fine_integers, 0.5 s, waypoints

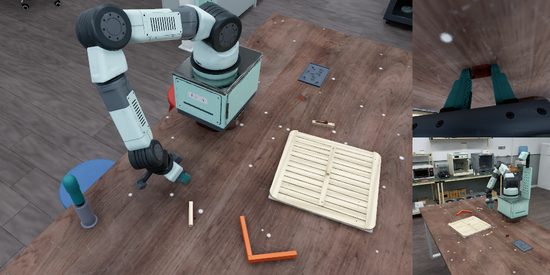R 58 -324 19, 10 49 -87, -98 20 0, 34. Camera 485 -837 903, -37 57 -73, 84 54 0
5764,-32429,1858,-17127,20898,4509,3378

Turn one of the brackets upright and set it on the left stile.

5886,-32423,2597,-17152,20974,4600,181
